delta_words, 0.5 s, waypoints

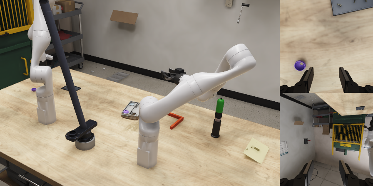R 174 646 1564, -55 0 84, -84 0 -55, 52. L -624 817 1788, 0 100 -2, 75 -1 -66, 52. Camera 917, 1 45 89, 100 -2 0

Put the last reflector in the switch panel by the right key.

R right 0 L left 74 down 14 away 32 tipaway 1 ccw 9
